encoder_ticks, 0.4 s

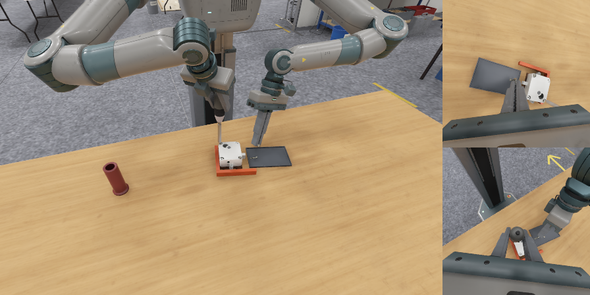R joints 60 43 -65 119 -80 90 117, 425 -125 200, -35 35 -87, 70 71 0, 32. L joints 68 25 -99 121 46 -72 -66, 487 -16 73, 24 -28 -93, 16 -93 32, 3. Torso joints 755. Base. Camera 994 -313 589, -69 23 -69, 32 95 0
2735,2541,1311,3405,1137,3075,3378,32,2825,2333,924,3426,2573,1231,1294,3,755,0,0,2048

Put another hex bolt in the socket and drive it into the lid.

2771,2520,1323,3387,1168,3097,3395,23,2770,2420,873,3491,2186,1380,1169,0,755,0,0,2048
